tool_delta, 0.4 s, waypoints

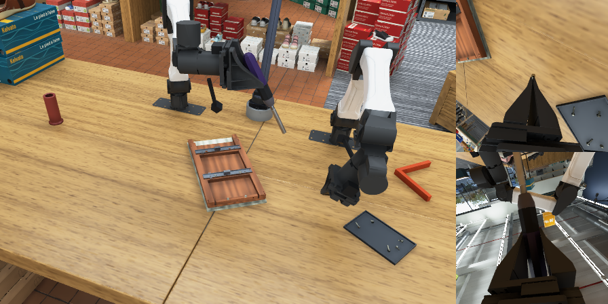R 90 407 848, 98 -6 -18, 18 -1 98, 27. L 276 668 757, -41 91 9, 90 42 -14, 1. Camera 725, 2 59 81, 100 -3 0

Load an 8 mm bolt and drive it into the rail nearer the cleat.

R500500500500500500490 L528444498525507438499
